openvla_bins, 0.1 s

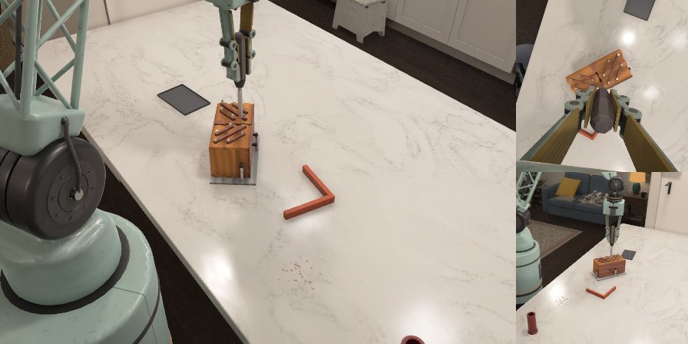R -44 -242 1140, 0 75 66, 61 -52 59, 28. Base. Camera 822, 0 -76 -65

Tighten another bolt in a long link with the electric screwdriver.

128 128 128 128 128 128 0 128 128 128
